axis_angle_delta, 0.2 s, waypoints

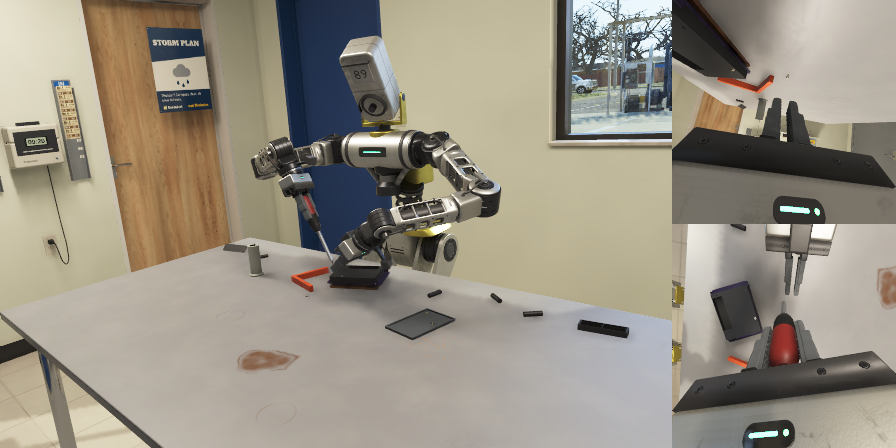R 459 56 244, -4 44 -90, 93 35 13, 30. L 468 155 109, 7 -75 -65, 100 8 1, 10. Base. Camera 1415 1137 549, -68 -70 -23, -70 71 -9

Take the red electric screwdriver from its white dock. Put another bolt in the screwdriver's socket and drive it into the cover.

right position: -3.5 2.7 -0.1; rotation: -0.99 -0.12 0.00 7.5; gripper: 2.0
left position: -0.3 4.1 0.2; rotation: 1.00 0.07 0.00 6.7; gripper: 1.2
base: 0.0 0.0 0.0
